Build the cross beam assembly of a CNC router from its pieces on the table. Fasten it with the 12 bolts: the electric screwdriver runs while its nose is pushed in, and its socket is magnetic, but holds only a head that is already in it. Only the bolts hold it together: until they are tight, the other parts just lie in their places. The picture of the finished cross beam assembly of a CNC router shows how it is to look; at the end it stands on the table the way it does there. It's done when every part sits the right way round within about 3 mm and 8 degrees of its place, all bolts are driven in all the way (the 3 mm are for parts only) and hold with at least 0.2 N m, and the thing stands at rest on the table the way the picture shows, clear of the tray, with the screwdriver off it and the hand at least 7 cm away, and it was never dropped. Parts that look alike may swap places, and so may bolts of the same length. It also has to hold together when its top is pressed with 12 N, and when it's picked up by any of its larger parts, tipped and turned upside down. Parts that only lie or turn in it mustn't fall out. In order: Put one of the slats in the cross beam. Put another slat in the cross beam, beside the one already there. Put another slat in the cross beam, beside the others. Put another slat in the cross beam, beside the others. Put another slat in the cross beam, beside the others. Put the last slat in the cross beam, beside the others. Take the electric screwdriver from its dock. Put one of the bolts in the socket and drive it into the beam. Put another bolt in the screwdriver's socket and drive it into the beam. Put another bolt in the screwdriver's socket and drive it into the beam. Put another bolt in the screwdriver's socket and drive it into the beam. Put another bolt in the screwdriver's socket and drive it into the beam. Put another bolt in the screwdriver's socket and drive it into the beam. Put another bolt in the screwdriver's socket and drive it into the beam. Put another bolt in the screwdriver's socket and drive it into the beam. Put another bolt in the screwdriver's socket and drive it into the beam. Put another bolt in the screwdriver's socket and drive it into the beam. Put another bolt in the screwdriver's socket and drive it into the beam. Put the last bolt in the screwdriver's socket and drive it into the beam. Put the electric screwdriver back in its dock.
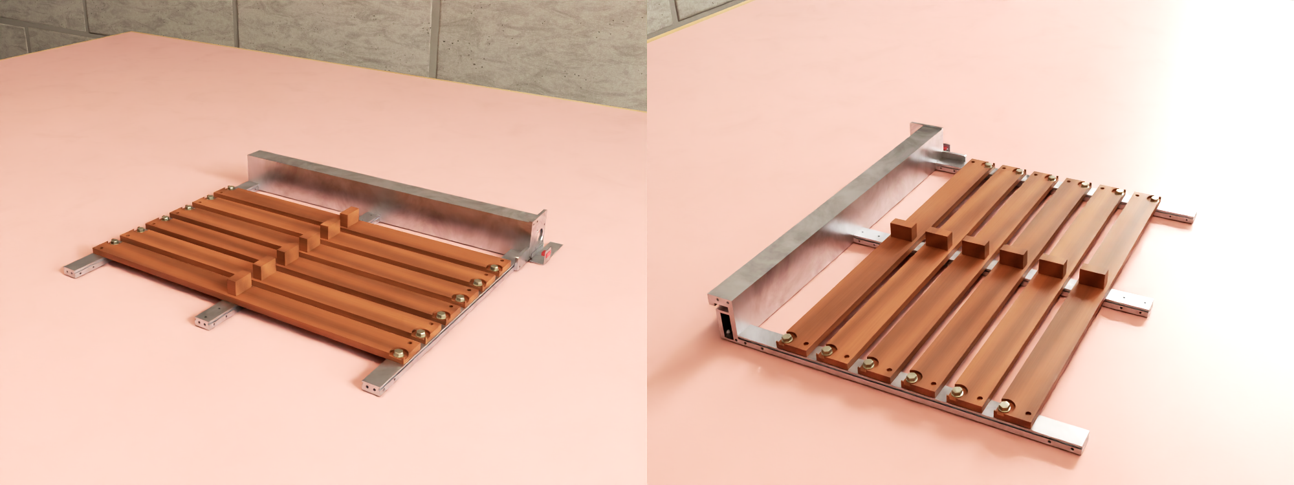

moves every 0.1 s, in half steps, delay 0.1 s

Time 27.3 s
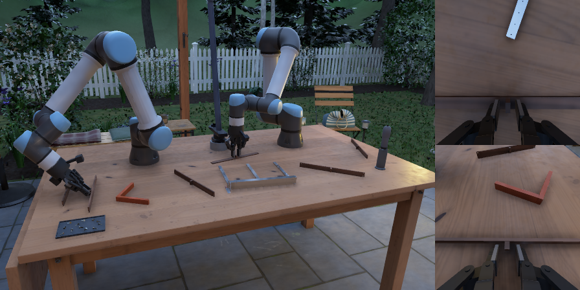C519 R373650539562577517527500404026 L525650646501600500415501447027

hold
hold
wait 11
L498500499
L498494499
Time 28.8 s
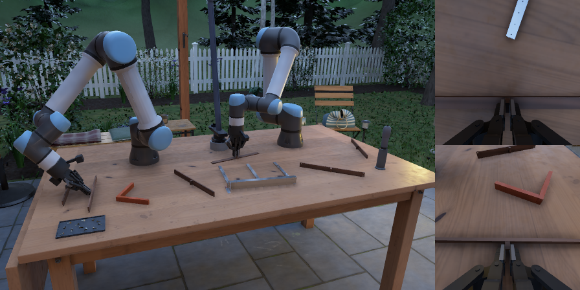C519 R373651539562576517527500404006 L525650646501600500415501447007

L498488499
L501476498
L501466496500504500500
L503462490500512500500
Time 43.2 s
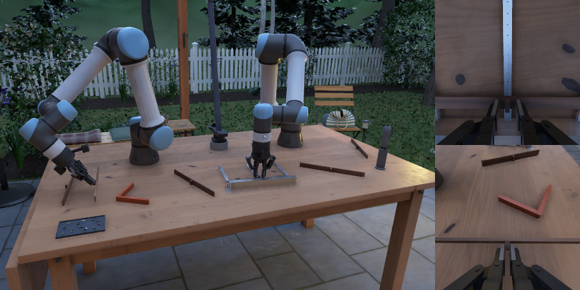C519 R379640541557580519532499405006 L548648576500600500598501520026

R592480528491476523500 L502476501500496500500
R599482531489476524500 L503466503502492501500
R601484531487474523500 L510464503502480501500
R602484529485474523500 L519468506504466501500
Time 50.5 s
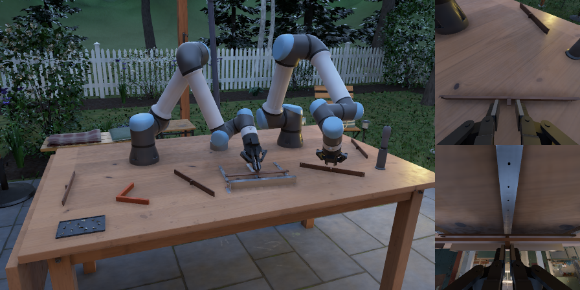C519 R546644586516565426598500521006 L632642600525576560592500462026

R501510498500502500500
R501510498
R500510500
R500510500
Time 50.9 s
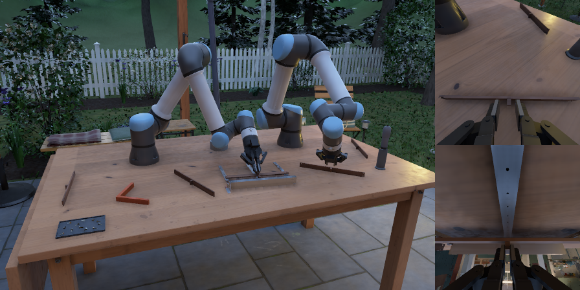C519 R546646585515565425598500520006 L632642600525576560592500462026

R500508500
R500504500
R502502501
R500504500
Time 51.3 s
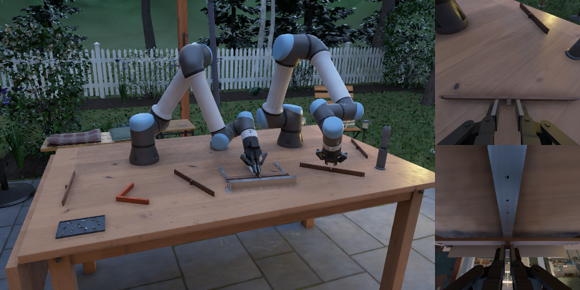C519 R546647585515565425598500520006 L632642600525576560592500462026

R500504500
R500504500
R500504500
R500506500
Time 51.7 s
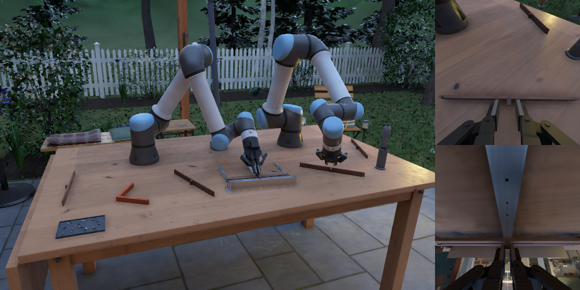C519 R546647586516564425598500520006 L632642600525576560592500462026

R500500500
hold
hold
hold
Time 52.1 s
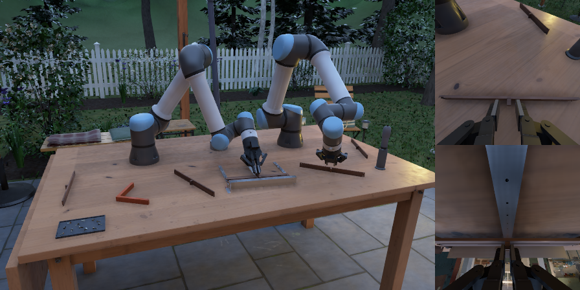C519 R546647586515565425598500520006 L632642600525576560592500462026

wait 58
R500500500500500500519
hold
hold
hold
hold
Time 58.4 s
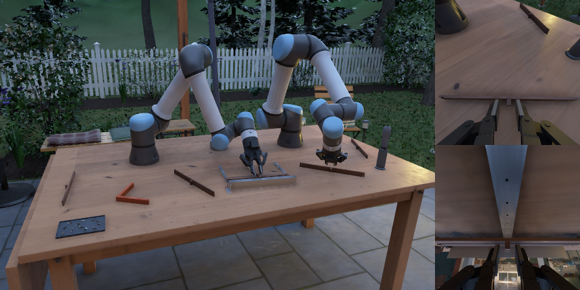C519 R546647586515565425598500520026 L632642600525576560592500462026

L500504500
L502510499
L502516499500502500500
L504522499
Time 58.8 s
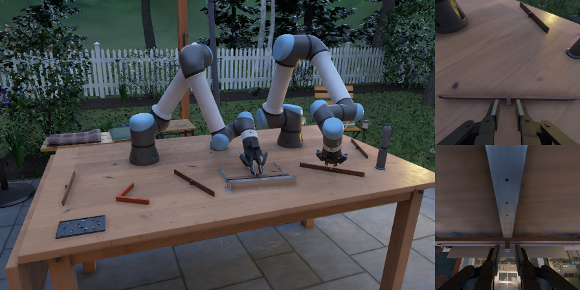C519 R546647586515565425598500520026 L633643600525576560592500462026

L504526501
L501528502
R499496502 L501522504
R499490504 L501516504
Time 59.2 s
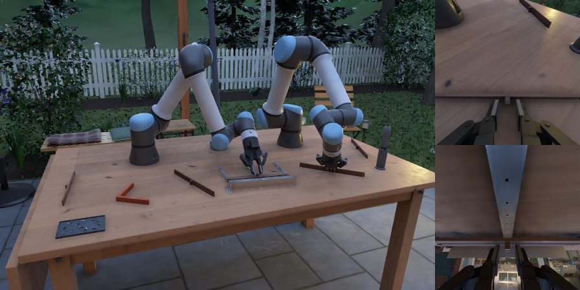C519 R546647586515565425598500520026 L633649600525576560592500461026

R496482507502500501500 L502510501
R491474510504502501500 L500504500
R477470506512508503500
R459472497524516505500 L500500500498500501474
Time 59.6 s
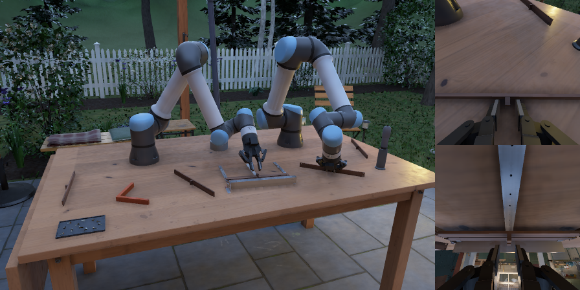C519 R545643587514566427598500519026 L633651600526576560592500461026

R438480484536526504500 L500500500
R420488475547534503500 L500500500500500500500
R407494469556538501500
R401498467561540497500
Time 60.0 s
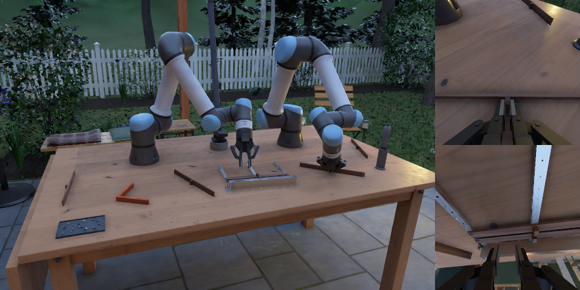C519 R530640584500584446600500499026 L633651600525576560592500461007

R397498466563542491500
R397500466562542489500
R398498464561542484500
R398498464560544480500
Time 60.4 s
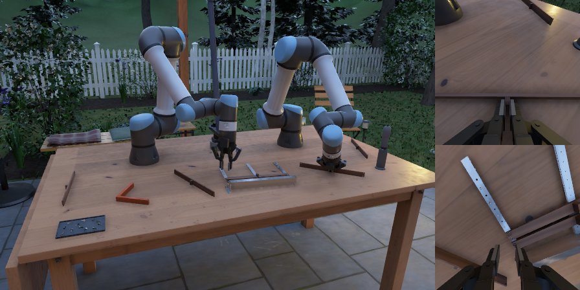C519 R508639576497599489595499469026 L633651600525576560592500461007

R400498463557544475500
R401500461553542469500
R407500461549540466500
R414502465543538467500
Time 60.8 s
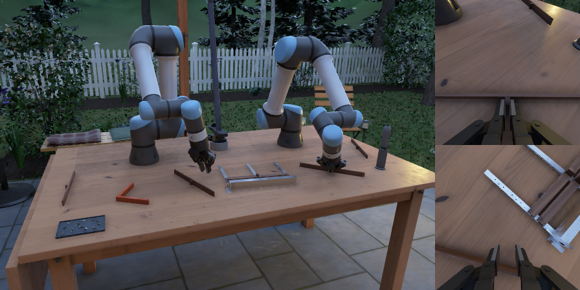C519 R487639569521594527580499440026 L633651600525576560592500461007

R425506470535534471500
R442512477526526474500
R463514483518516482500
R480514490509508492500
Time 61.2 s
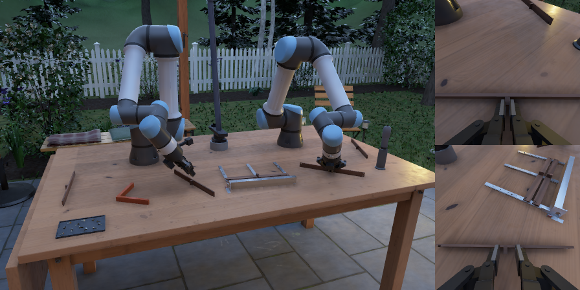C519 R473640563548578539564499423026 L633651600525576560592500461007

R491508493502504499500
R497504497
R500502500500500500500
hold
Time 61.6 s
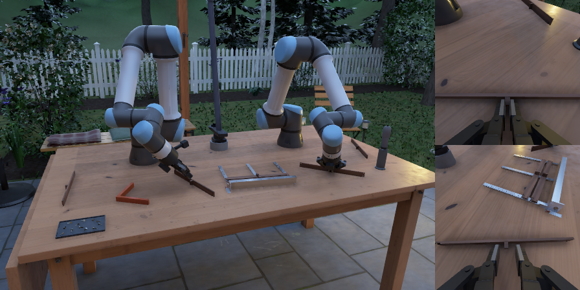C519 R471642562551576540562499421026 L633651600525576560592500461007

hold
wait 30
R500502500 L498498499
R500506500500498500500 L498492499
R499512502500496500500 L500484500
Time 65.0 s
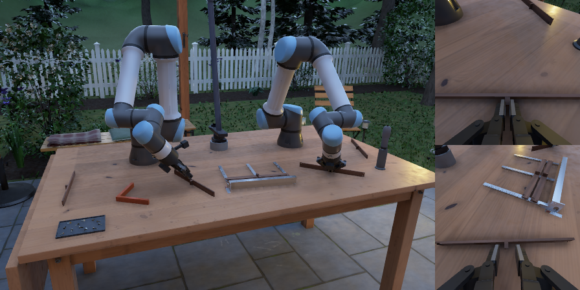C519 R471642562551576540562499422026 L633650600525576560592500461007

R499520502500496500500 L498472499500502500500
R501524504500496500500 L494464500498506501500
R503526505 L484458498493514504500
R503524503 L471456494488524507500
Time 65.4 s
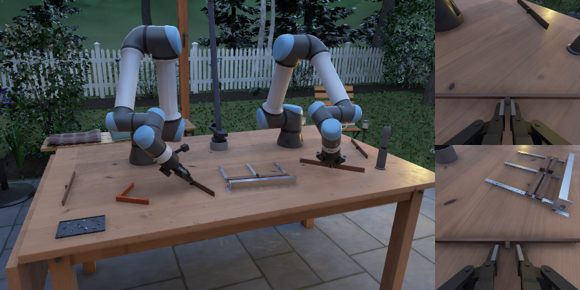C519 R471647562550576541565499424026 L632644600527578557591500458007

R503520503 L451458488478540512500
R501512502 L435466486471554521500
R502506501 L423472484469564529500
L417478485472570533500
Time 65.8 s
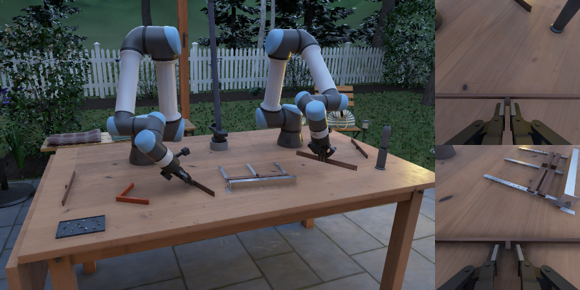C519 R472650563550576542565499424026 L621636598532589534572500431007

L413482483474574538500
R500500500500500500474 L411488483479574544500
L411492485485572546500
L406496486491572547500
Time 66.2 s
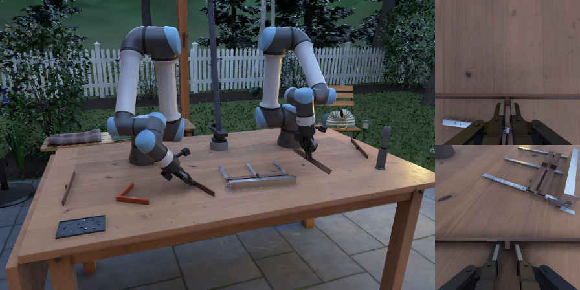C519 R472651563550576542565499424009 L602632594515599505526501403007

L405496489498574549500
L407496490507574550500
L411496491513572549500
L411498491518572547500
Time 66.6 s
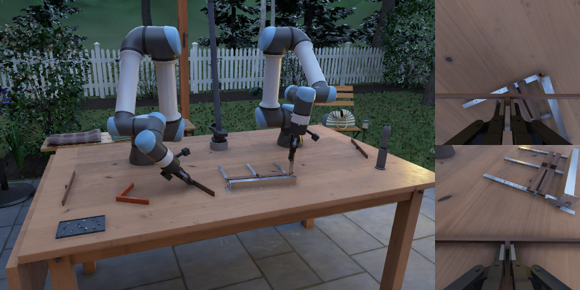C519 R472651563550576541565499424006 L582632592483598507470502405007

L412502494525572545500
L412506494530574540500
L413512492536572533500
L415518490538570528500
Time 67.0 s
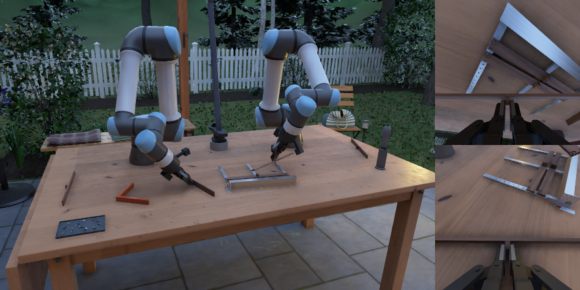C519 R472650563550576541565499424006 L563632591467586539424501435007

L426524491538562521500
L440528493533552516500
L457532496524536509500
L473534499517522505500
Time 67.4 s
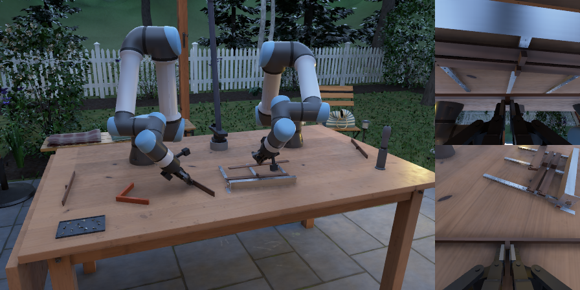C519 R472651563550576541565499424006 L548637589481569570404501473007

L487528501510512503500
L496518501
L499508498
hold
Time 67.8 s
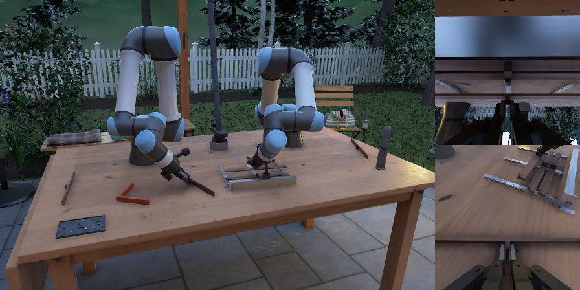C519 R472651563550576541565499424006 L546642589485564575402501480007

L500502500
hold
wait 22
L500502500
L500506500
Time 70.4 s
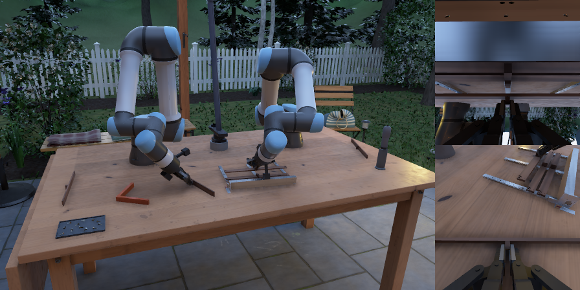C519 R472651563550576541565499424006 L546642589485564575402501480007

L498508499
L498508499499498502500
L500508500
L502510501
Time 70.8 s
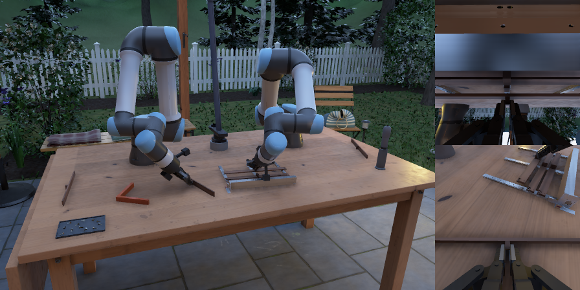C519 R472651563550576541565499424006 L545644589484564575402500479007

L500510500
L500512500
L500510500
L500506500
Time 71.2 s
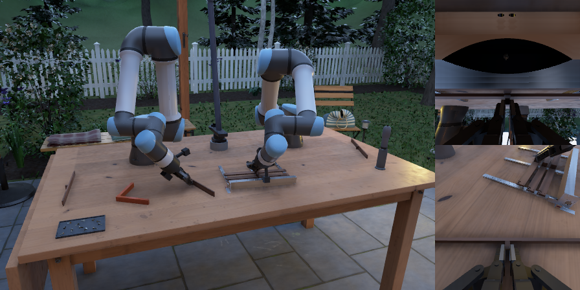C519 R472651563550576541565499424006 L546646589484564575402500479007

L500504500
L500504500
L500504500
L500504500
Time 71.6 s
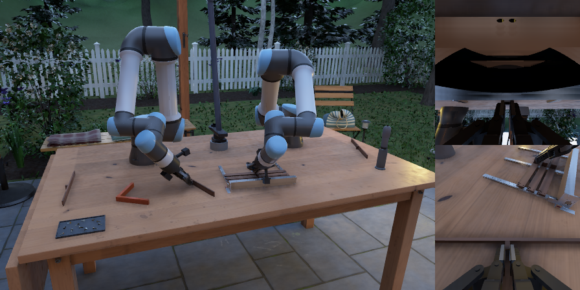C519 R472651563550576541565499424006 L546647589484564575402500479007

L500504500
L500504500
L500504500
L500504500
L500500500
hold
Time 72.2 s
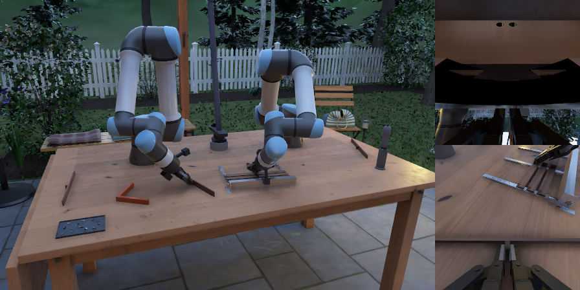C519 R472651563550576541565499424006 L546648589484564575402500479007

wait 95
L500500500500500500519
hold
hold
hold
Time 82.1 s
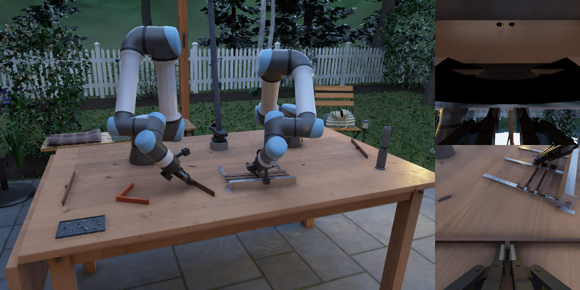C519 R472651563550576541565499424006 L546648589484564575402500479026

hold
R498494499
R498488499
R501478498
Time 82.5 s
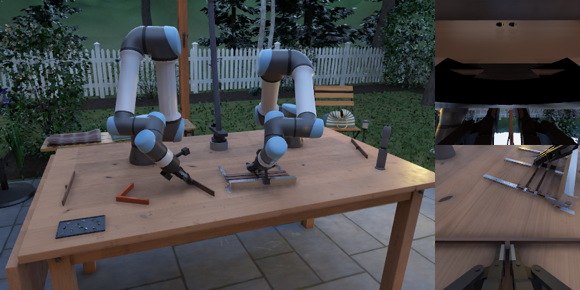C519 R472650563550576541565499424006 L546648589484564575402500479026

R504468499499502502500
R513460504496510505500
R522462510491518510500
R539470517486532521500 L501496498
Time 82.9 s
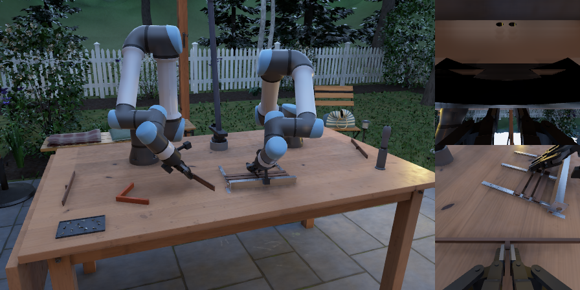C519 R474643563550578537561499420006 L546648589484564575402500479026

R555482524483546530500 L501488496
R567490528483554539500 L506480493
R573492527483560543500 L510472493500498500500
R577494528487564546500 L523470498496494499500
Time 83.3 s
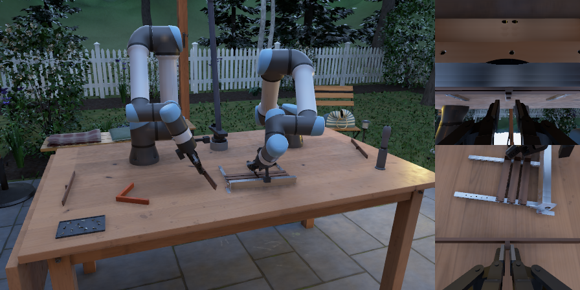C519 R486639569536592513530502405006 L547645588484564575402500479026

R578494533493566548500 L540472512494492498500
R579496537500568550500 L556480529492488498500
R580498540506568552500 L570490545488482497500
R581498538515568550500 L580498556487480496500
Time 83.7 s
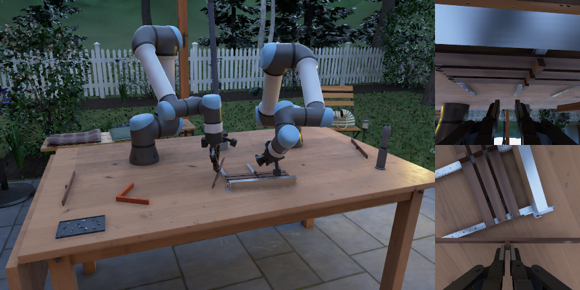C519 R503638576501600501480501402006 L556640592479568570404500471026

R583496538522568546500 L583500559485478494500
R583496538529568544500 L585498560486478492500
R583496538534568541500 L587496558486478492500
R582496540540568534500 L591498559486478492500
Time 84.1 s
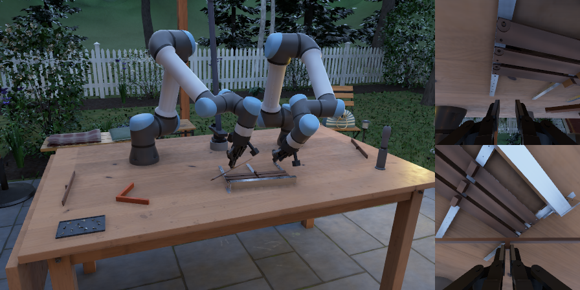C519 R521637584472593523435500424006 L574639605471576559410500456026

R580494542544568529500 L591498561486480492500
R572498537543562523500 L591498561486480490500
R566506529541556516500 L589498559487478488500
R552514521535544510500 L589498559489478488500
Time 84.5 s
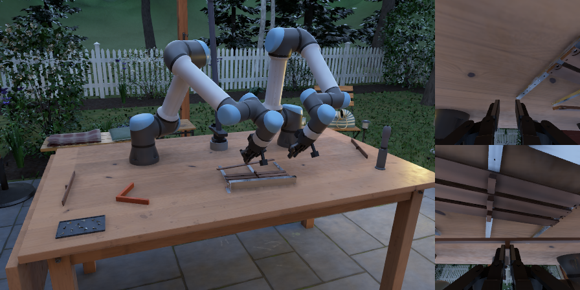C519 R537637593474575561408499461006 L594639618467583545419499441026

R534522512524528505500 L589500561489480488500
R519522506513516499500 L591502561489480487500
R508518500507510498500 L591500559491480487500
R502512499 L591498559491478487500
